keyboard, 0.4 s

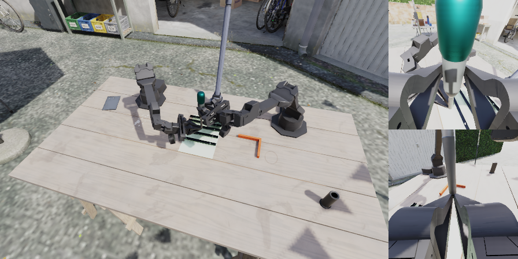R 3 728 682, 95 28 10, 11 0 -99, 1. L 11 592 685, -70 26 67, 69 0 72, 29. Camera 1683, -2 73 68, 100 3 0

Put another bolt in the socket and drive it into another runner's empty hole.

R> d1 r1 w1 q2 x1 L> d1 r1 w1 e2 x10
